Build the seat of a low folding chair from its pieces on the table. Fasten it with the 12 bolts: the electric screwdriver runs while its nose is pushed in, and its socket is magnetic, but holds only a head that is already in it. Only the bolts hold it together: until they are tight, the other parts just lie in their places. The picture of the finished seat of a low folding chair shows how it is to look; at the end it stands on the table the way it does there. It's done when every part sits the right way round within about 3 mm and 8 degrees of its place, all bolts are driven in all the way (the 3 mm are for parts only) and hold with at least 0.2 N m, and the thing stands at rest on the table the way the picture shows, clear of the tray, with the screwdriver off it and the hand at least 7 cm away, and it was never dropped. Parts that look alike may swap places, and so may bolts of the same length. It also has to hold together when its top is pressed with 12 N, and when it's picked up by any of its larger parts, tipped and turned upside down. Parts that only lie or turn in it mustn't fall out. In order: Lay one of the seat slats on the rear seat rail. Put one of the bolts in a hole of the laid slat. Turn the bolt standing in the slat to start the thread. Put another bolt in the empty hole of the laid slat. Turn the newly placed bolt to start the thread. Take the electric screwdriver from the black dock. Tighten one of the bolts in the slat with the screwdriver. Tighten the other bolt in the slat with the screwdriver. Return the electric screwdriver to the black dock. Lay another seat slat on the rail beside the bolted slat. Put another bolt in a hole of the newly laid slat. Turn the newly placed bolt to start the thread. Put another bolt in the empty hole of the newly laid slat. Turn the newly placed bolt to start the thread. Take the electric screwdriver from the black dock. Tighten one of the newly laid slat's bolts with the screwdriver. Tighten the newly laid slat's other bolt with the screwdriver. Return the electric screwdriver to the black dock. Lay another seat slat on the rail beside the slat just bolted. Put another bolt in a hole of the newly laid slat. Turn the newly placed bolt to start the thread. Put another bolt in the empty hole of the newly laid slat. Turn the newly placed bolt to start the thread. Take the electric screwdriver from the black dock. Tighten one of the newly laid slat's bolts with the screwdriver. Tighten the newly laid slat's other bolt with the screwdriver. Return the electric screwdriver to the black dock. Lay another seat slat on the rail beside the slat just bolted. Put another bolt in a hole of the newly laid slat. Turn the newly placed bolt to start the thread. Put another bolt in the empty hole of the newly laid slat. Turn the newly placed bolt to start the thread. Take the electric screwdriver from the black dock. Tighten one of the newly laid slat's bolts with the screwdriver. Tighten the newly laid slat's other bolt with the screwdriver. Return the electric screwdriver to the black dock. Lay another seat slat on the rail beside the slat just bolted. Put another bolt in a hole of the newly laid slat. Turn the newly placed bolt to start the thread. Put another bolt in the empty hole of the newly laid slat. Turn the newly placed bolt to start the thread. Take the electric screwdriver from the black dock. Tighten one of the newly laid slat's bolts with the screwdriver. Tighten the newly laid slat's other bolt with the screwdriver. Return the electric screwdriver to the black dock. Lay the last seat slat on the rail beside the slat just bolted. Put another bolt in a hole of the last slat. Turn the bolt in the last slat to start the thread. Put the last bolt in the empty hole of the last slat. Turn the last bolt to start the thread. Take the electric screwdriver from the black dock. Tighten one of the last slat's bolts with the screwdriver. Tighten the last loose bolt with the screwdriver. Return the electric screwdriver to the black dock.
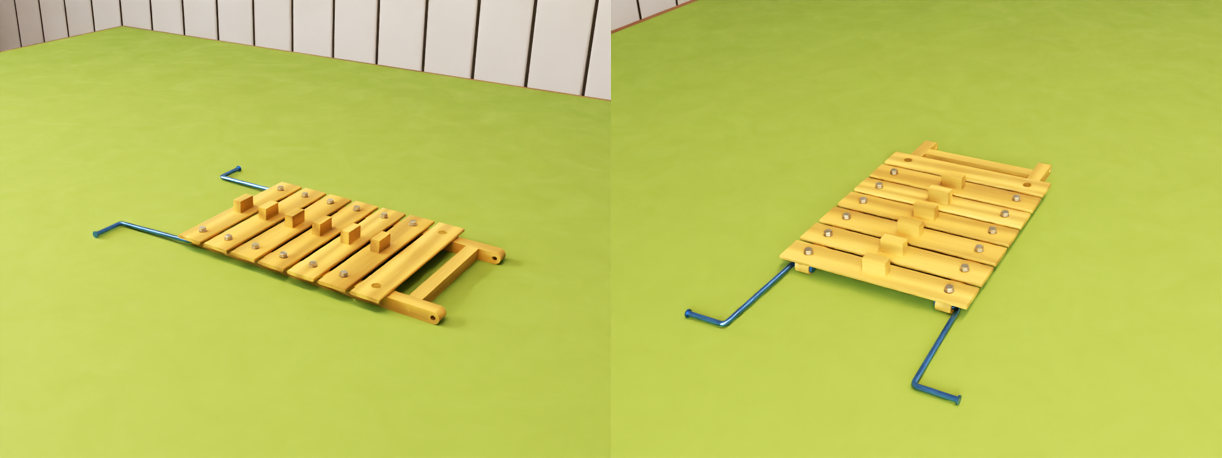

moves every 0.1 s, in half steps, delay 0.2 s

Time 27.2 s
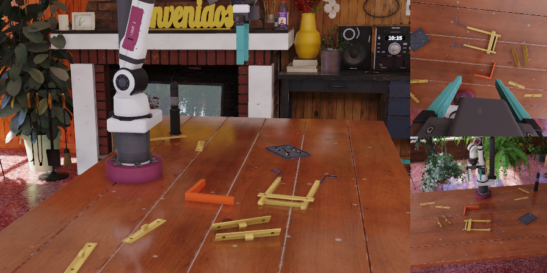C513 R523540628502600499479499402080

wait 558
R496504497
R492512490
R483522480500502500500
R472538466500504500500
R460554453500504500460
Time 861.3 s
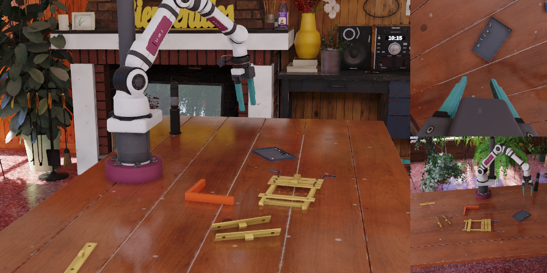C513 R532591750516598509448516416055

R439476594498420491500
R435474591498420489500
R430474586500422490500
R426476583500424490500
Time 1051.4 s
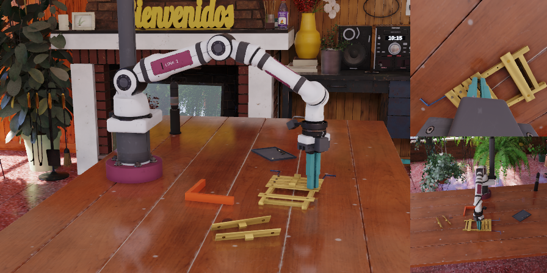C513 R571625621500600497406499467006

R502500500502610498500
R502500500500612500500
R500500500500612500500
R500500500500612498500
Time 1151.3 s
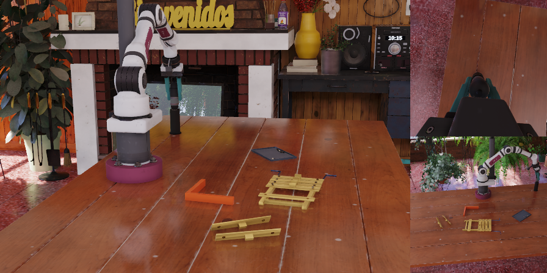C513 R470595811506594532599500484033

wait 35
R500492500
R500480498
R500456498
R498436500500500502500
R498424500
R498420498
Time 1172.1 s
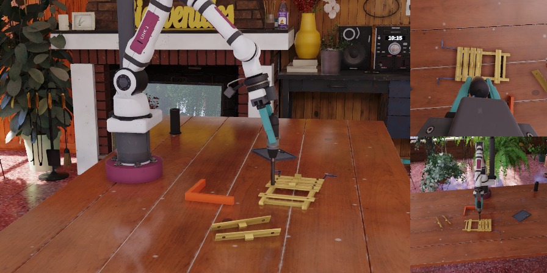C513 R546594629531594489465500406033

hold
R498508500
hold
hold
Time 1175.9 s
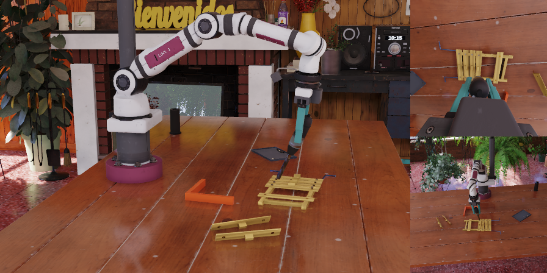C513 R562591620497600508464506407033

R531488500483500470500
R530490502483500470500
R526494501485500475500
R520498500488500479500
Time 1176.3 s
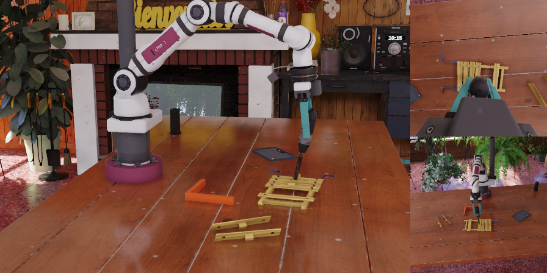C513 R568589620517598496464502407033

R514504501493500486500
R506508501
R502508500
R500504498
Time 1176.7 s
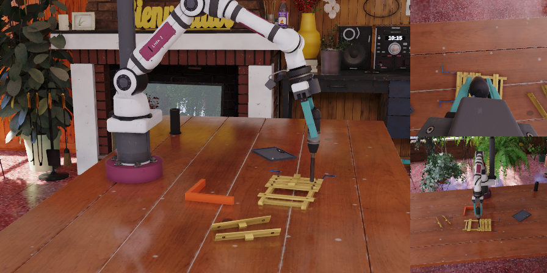C513 R572589620530595488464500407033

R498502498
R498500500
hold
hold
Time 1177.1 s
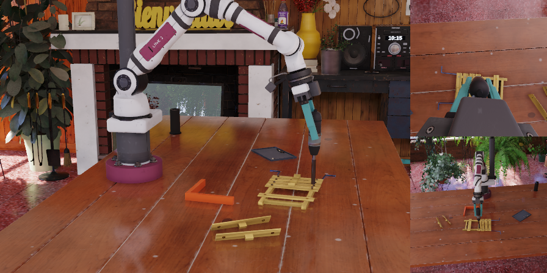C513 R572591620530595488464500407033

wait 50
R500500500
R500504500
R498506500
R498508500
R498508500
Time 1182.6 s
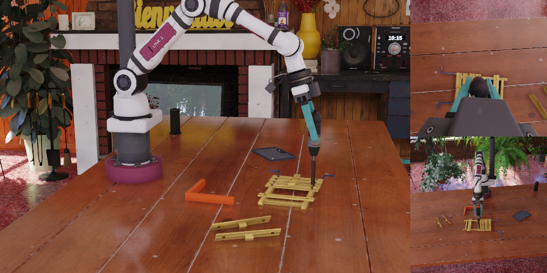C513 R572591620530595488464499407033

R500510500
R500510500
hold
hold
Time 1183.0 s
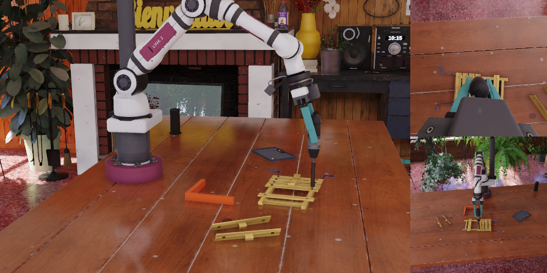C513 R572593619530595488464500407033

R500508502500500500500
hold
hold
hold
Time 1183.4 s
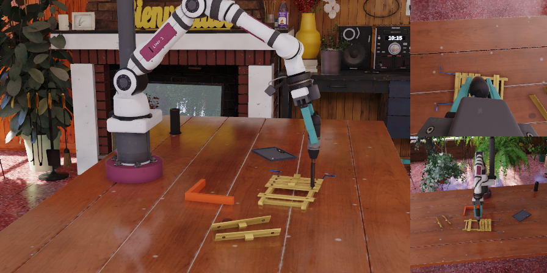C513 R572593619530595488464499407033

R500508500
hold
hold
R500506500
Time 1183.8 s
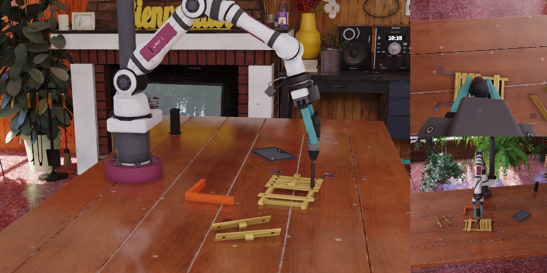C513 R572593620530595488464499407033

hold
R500508500
hold
hold
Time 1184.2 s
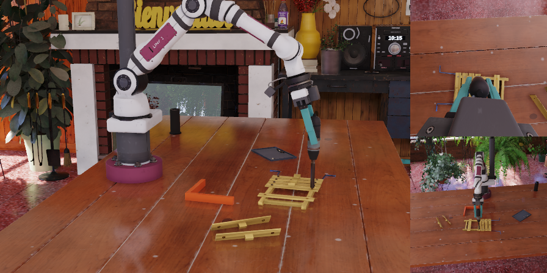C513 R572593620530595488464499407033

hold
hold
R500508500
hold
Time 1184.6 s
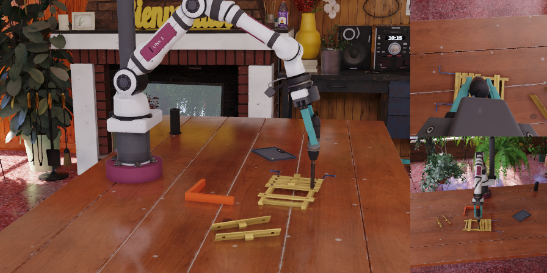C513 R572594620530595488464499407033

hold
hold
hold
hold
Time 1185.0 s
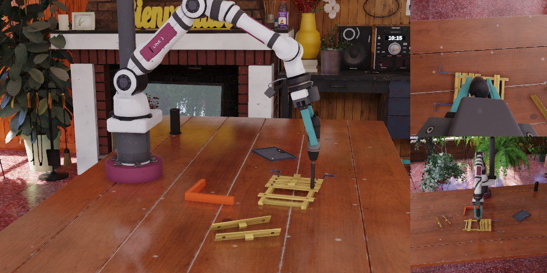C513 R572594620530595488464499407033

hold
hold
R500508500
hold
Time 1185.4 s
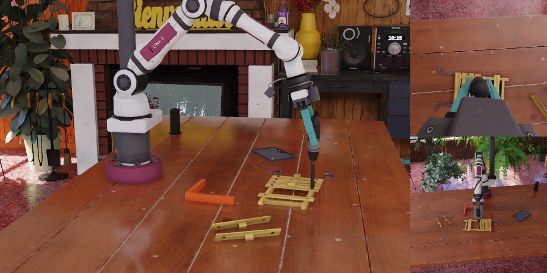C513 R572594620530595488464499407033

R500506500
hold
hold
hold
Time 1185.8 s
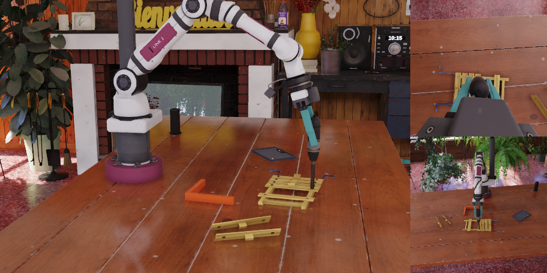C513 R572594620530595488464499407033

hold
R500508500
hold
hold
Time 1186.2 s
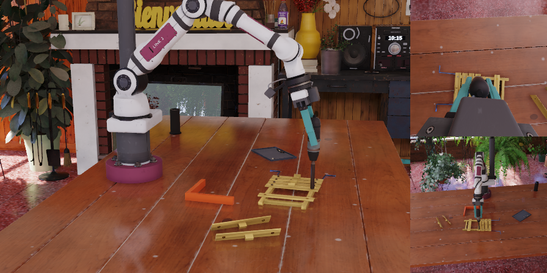C513 R572594620530595488464499407033

hold
hold
hold
hold
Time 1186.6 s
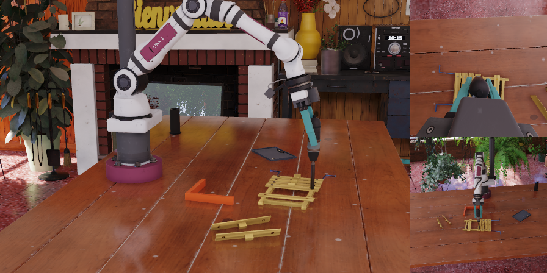C513 R572594620530595488465499406033

hold
hold
R500508500
hold
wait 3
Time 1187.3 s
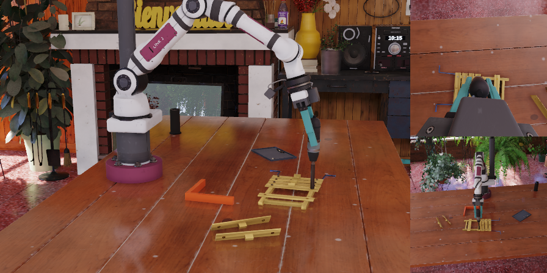C513 R572595620530595488464499407033

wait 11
R500504500
R500502500
R498500500500500498500
R495498497503500496500
R490498490507500493500
R485502485513500488500
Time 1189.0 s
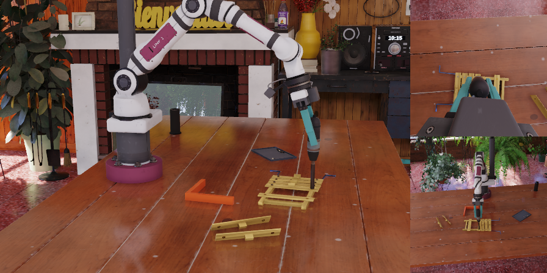C513 R571594619531594488464500407033

R483502482514500489500
R483504482514500491500
R481504484514500491500
R481504484514500491500
